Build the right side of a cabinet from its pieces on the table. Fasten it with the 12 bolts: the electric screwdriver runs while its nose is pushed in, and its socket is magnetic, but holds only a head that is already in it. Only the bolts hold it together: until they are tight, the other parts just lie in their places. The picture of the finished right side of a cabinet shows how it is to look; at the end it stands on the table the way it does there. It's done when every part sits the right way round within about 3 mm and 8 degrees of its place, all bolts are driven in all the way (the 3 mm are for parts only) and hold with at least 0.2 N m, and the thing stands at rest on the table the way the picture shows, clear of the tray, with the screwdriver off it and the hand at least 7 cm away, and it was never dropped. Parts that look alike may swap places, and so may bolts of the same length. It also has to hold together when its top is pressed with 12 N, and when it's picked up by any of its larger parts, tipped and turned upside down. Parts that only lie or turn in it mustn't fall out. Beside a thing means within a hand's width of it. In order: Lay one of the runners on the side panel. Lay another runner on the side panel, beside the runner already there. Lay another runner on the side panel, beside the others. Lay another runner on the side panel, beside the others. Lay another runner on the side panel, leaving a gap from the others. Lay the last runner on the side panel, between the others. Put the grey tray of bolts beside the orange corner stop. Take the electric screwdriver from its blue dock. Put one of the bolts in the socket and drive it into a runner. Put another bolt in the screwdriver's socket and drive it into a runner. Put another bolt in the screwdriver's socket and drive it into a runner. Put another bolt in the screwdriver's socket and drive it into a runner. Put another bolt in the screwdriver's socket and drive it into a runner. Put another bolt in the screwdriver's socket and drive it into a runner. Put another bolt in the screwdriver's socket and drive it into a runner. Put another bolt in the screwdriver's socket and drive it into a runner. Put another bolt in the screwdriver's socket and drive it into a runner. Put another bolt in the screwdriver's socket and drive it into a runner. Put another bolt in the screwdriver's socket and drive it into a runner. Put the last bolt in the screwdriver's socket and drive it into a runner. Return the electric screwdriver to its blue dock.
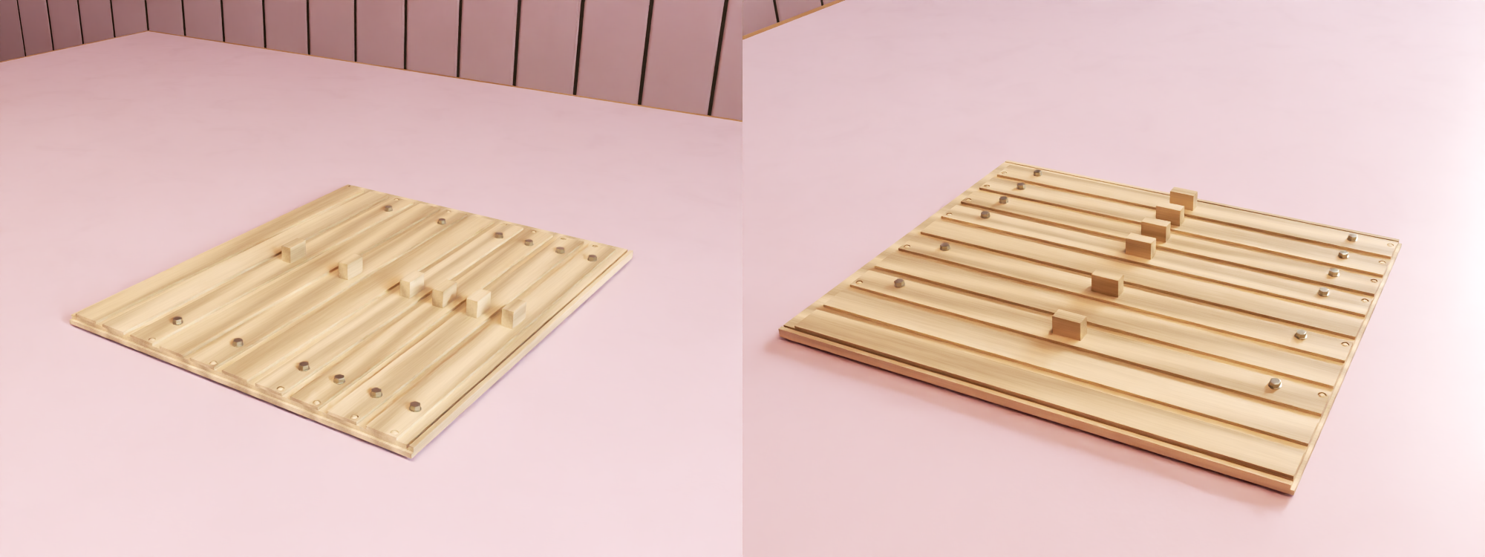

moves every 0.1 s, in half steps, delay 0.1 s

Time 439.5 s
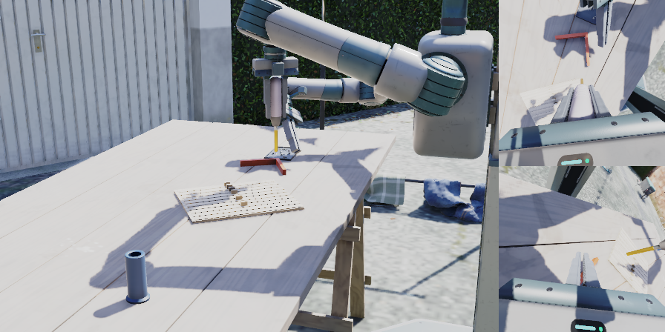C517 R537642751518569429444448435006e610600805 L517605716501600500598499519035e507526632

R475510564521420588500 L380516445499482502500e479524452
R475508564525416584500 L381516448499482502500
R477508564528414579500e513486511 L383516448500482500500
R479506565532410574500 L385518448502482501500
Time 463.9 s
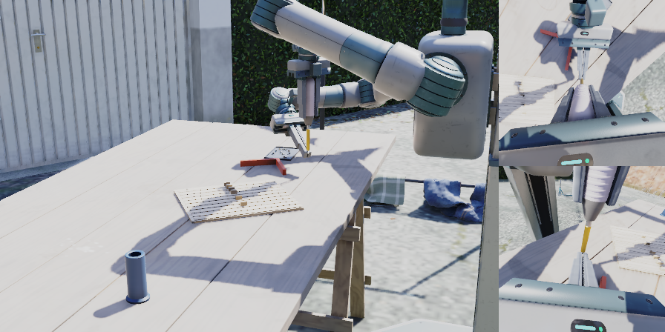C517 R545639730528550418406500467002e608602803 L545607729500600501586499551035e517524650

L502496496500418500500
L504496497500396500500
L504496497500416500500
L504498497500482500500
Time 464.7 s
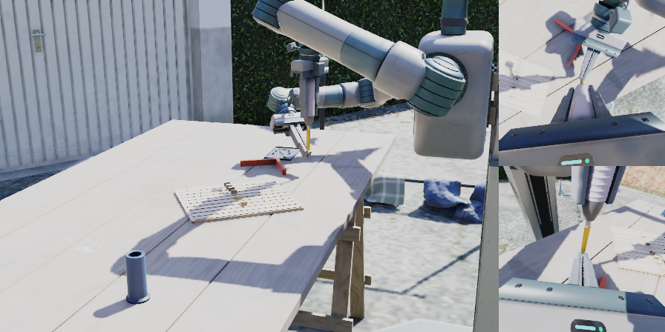C517 R545639730529550418406500467002e608602803 L545607729499600501574500567035e518521650

L502498496499612497500
L502496496501612498500
L502496496501592498500
L501494498501540498500
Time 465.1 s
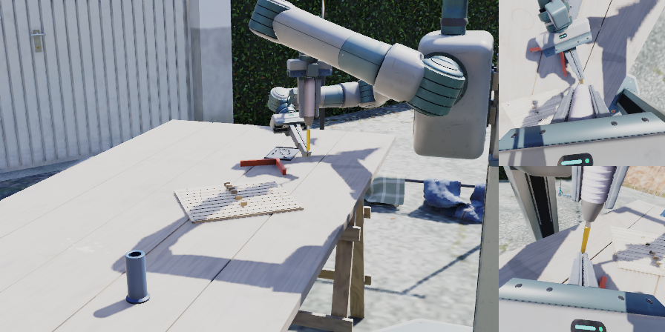C517 R545638730529550418406500467001e608602803 L545608729500600501600500508035e515527650

R502498496 L501494498500496500500
L501492498500480500500
L502492496500486500500
hold
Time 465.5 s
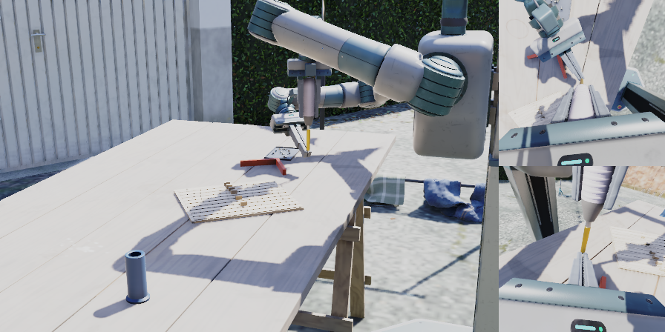C517 R545638730529550418406500467002e608602803 L545607729500600500600500503035e515528650

hold
hold
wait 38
L501496498
R501502498502500501514
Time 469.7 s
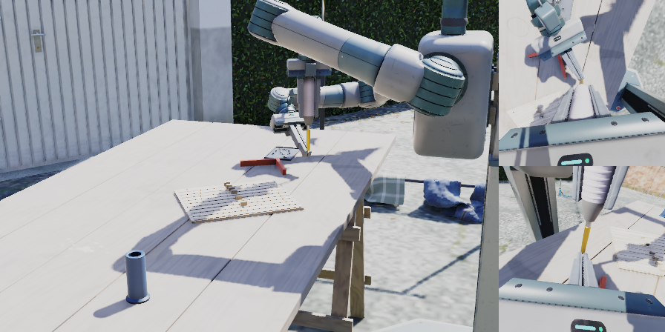C517 R545638730529550418406500467002e608602803 L545607728500600500600500504035e515528650

R501502498502500501508
hold
R503496499
R501496503 L502492496
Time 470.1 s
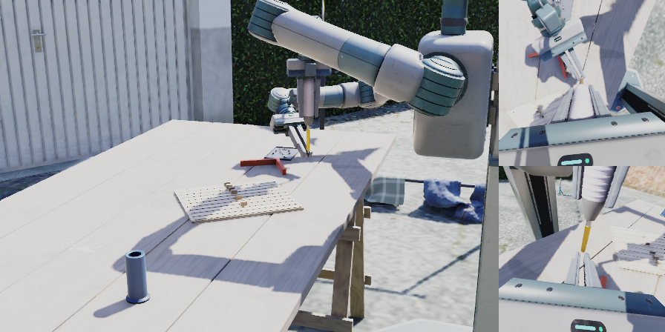C517 R545639730528550418406500467010e608603803 L545607729500600500600500504035e515528650

R496496516 L498488495500498500500
R491498531501500503500 L491484491500496500500
R483500552500494513500 L472488480500488500500
R476502566501486530503 L451496464500480500500
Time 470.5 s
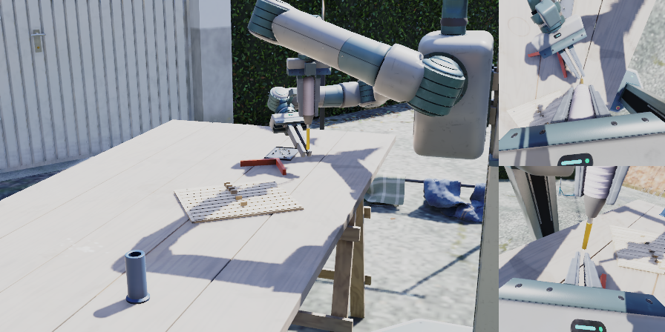C517 R544639732528550418406500467010e608602803 L544606728500600500600500505035e515528649

R473506576501472552503e487484503 L429510449500470500500
R472510578504458573495 L415524438500464500500
R472512580507446590500 L407532431500460500500
R472512580509438598500 L406534429500458500500e464516424
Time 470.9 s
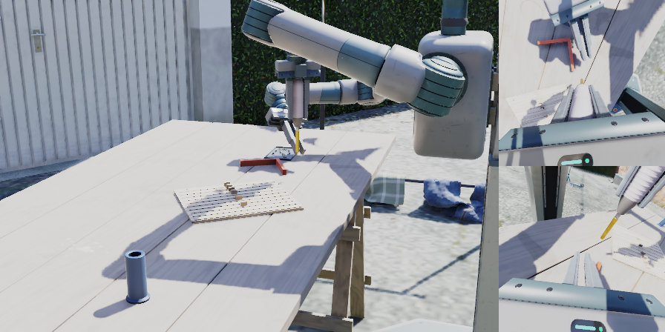C517 R539640744525557422414476455006e607600804 L534608721501600500598499520035e510529640

R472512580511432599500 L409532432499460502500
R474514579513426596500 L417532439499462502500
R473514581516420593500 L433532451499470502500
R473512582518416589500 L452530465500480500500
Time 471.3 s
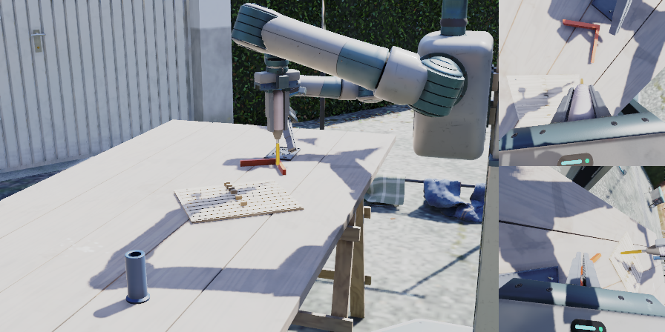C517 R534642758515572432461442429005e609598805 L518614710500600500591499542035e504531628

R470510583523414585500 L473522478500490500500
R470508583525410580500e504482506 L490514488
R471506581529408577500 L498506495
R471506581532404571500 L502502496
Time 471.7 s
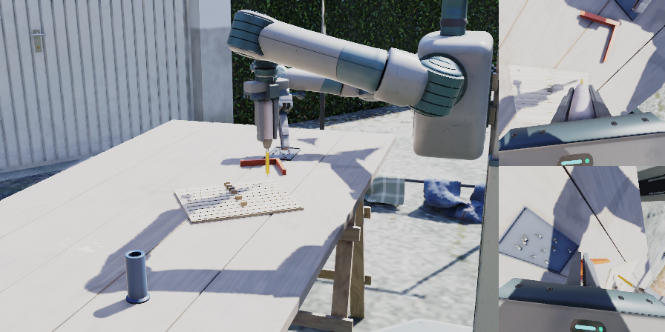C517 R529645772506584446530447420005e610597806 L512619706501600500586499550035e502534623

R472508578532408565500
R475508573534412557500
R480510557530428544500
R487514540523448529500 L503496499
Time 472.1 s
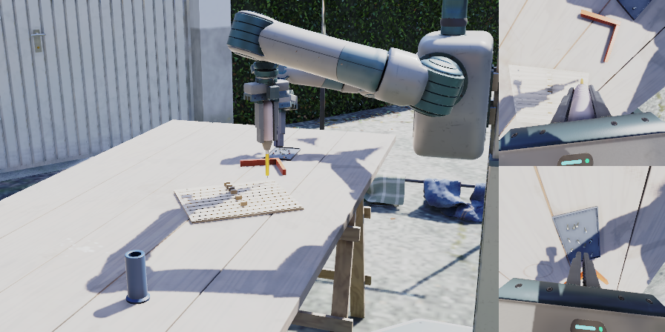C517 R524646786495592462582482446005e612594808 L512620706500600500586500551035e502534623

R492514521513470518500
R498514508507486508500
R500510500
R501506498
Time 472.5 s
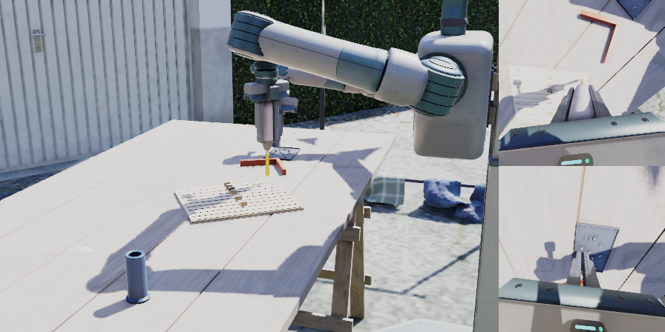C517 R522649791490595470594499467005e613594808 L512620706500600500586500550035e502535623

hold
hold
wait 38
R501500498 L499498497
R501502498 L498498499
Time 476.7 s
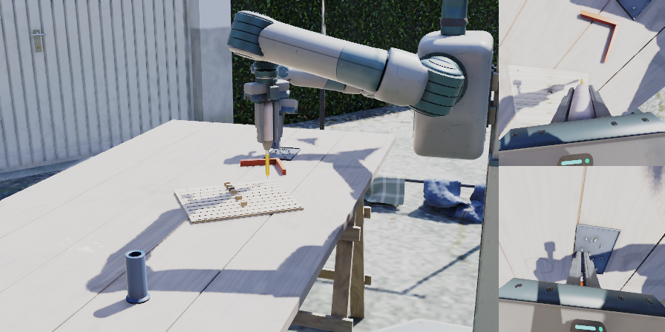C517 R522650792490595470594500467005e613595808 L512620706500600500586500550035e502535623

R500506500 L496502503
R502508501 L495504506
R502510501 L494506508
R501508498 L495506506
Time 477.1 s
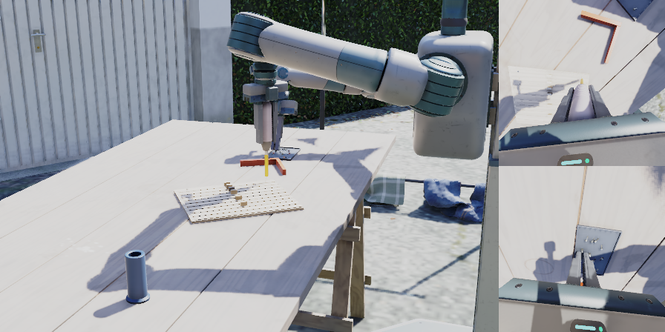C517 R522652792490595470594499467005e613595808 L511621707500600500586500550035e502535624

R501506498 L498506504
L500506500502500501500
R501502498 L501504498
L500502496
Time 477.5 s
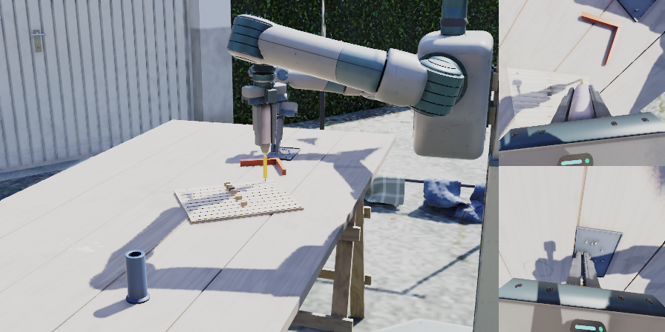C517 R522653792490595470594499467005e614596808 L510623708500600500586500550035e502537625

hold
hold
hold
hold
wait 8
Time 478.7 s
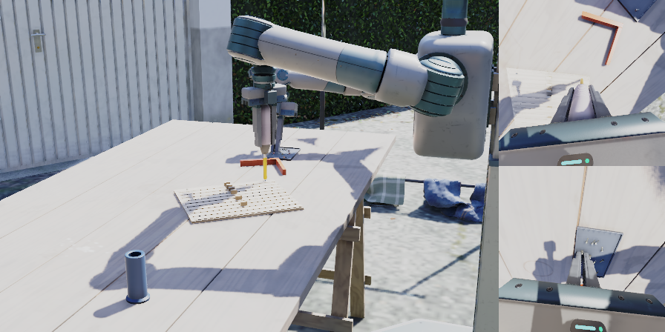C517 R522653792490595470594500467005e613596808 L510624707500600501586499551035e502537624

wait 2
L501498498
R500496496 L501502498
L500506500
L501508498
L502508496
R500498496 L503510495
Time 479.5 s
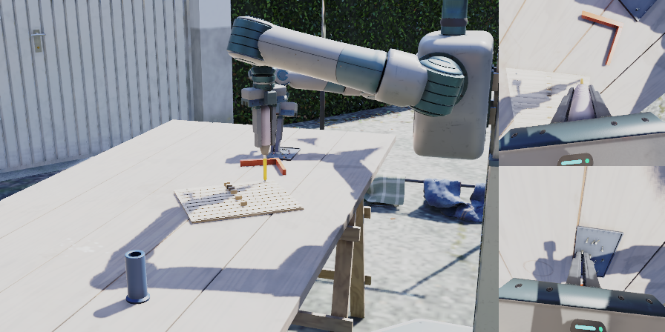C517 R522653792490595470594499467005e613596808 L510624708500600500586499551035e502538625

R500500496 L503508495
L504508497
R501500498500500500504 L502508501
R501498498500500500504 L499508502
